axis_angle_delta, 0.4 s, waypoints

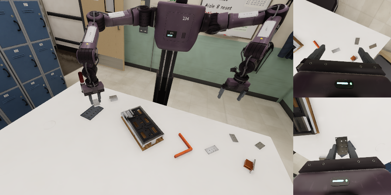R 470 -452 209, -1 -1 -100, 61 -79 0, 36. L 387 360 300, 0 0 -100, 0 100 0, 110. Base. Camera 1078 -131 753, -79 -2 -61, -9 99 9

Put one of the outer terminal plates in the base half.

right position: 0.0 0.1 0.1; gripper: 2.6
left position: 0.0 0.1 0.0
base: 3.1 11.5 0.1
